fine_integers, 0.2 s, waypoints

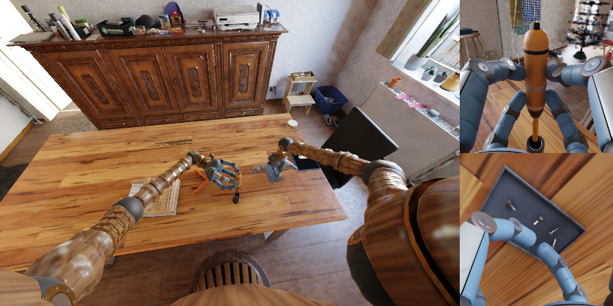R 643 -399 34, 0 0 -100, -100 4 0, 9, tips 0 -15 163, 146 0 158, 0 14 163, -146 0 158. L 501 -101 243, -64 -77 0, -53 44 73, 39, tips 0 29 176, 29 -1 177, 1 -30 177, -27 1 177. Base. Camera 113 -14 989, 61 -9 -79, -14 -99 0
64272,-39896,3408,-21735,22647,-22,902,0,-1452,16274,14596,-7,15767,46,1410,16263,-14590,-14,15772,50075,-10121,24338,11760,-10450,434,3918,0,2892,17630,2941,-109,17695,103,-2986,17675,-2715,116,17705,0,0,0

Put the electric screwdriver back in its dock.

64263,-39901,3411,-21735,22647,-35,918,0,-1458,16276,14596,-8,15783,44,1438,16284,-14593,-15,15789,50125,-10119,23640,11801,-10477,472,2440,100,1773,17045,1380,1194,16902,-1195,-1190,16776,-896,-1249,16613,-1,-7,-3
